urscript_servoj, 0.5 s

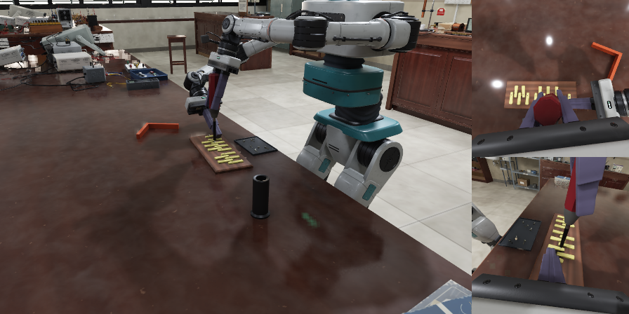R joints 54 44 -70 77 -57 61 -84, 493 -102 34, -4 81 -58, 100 5 0, 0. L joints 92 -1 -91 77 -107 88 -96, 526 -66 155, 34 3 -94, 8 -100 0, 33. Torso joints 322. Base. Camera 973 1037 489, -40 -82 -40, -90 44 0
servoj([0.9406, 0.7752, -1.2275, 1.3445, -0.9941, 1.0600, -1.4667]) # right
rq_move(255) # right
servoj([1.6132, -0.0180, -1.5862, 1.3490, -1.8673, 1.5272, -1.6828]) # left
rq_move(189) # left
set_torso([0.322])
set_base([0.000, 0.000, 0.0000])

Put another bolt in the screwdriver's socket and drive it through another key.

servoj([0.9406, 0.7745, -1.2291, 1.3441, -0.9968, 1.0590, -1.4658]) # right
servoj([1.6069, -0.0205, -1.5909, 1.3470, -1.8723, 1.5216, -1.6806]) # left
rq_move(255) # left
set_base([0.000, 0.000, 0.0001])
